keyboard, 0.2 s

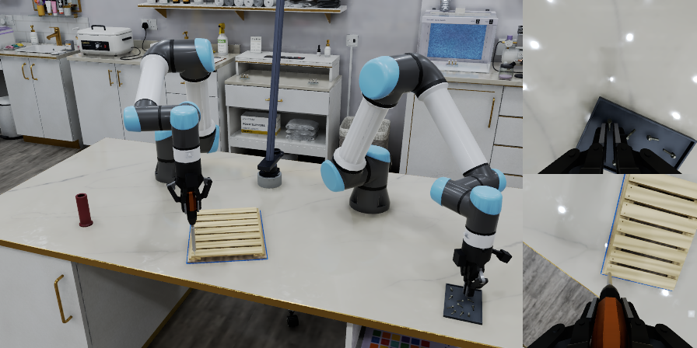R -221 707 1357, 0 100 -1, 95 0 31, 31. L 561 876 1162, -1 100 0, 7 0 -100, 8. Camera 905, -1 41 91, 100 2 0

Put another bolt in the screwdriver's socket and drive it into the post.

R> f1 x10 L> f1
